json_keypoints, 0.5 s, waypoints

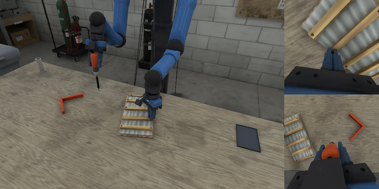R 557 -131 238, 36 4 -93, 18 -98 2, 39. L 596 215 40, 0 1 -100, -55 -84 -1, 6. Base. Camera 1246 461 665, -74 -34 -58, -42 91 1
{"right": {"points": [513.2, -136.6, 349.2, 551.6, -102.5, 236.9, 562.1, -160.1, 238.3]}, "left": {"points": [596.1, 213.9, 160.1, 589.2, 203.8, 40.0, 603.4, 225.5, 40.2]}, "base": [0.0, 0.0, 0.000]}

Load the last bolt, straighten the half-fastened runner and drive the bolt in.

{"right": {"points": [514.0, -136.4, 350.2, 555.8, -120.7, 238.4, 559.6, -141.5, 238.9]}, "left": {"points": [596.7, 214.0, 158.1, 585.1, 197.4, 38.0, 607.4, 231.8, 38.1]}, "base": [0.0, -0.2, 0.000]}
